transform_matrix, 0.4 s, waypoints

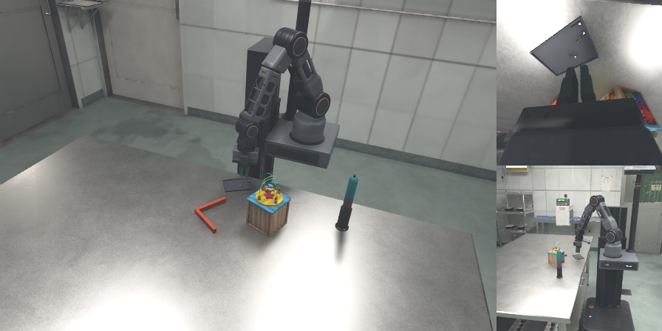R -119 -316 73, 1 -8 -100, 97 23 -1, 8. Base. Camera 270 -1441 872, -27 80 -54, 94 35 5
matrix: -0.227 0.974 0.012 -0.119 0.971 0.227 -0.076 -0.316 -0.077 -0.005 -0.997 0.073; gripper: 0.008
base: 0.000 0.000 0.000

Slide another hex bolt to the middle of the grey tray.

matrix: -0.516 0.856 0.034 -0.109 0.853 0.517 -0.069 -0.297 -0.076 -0.007 -0.997 0.076; gripper: 0.009
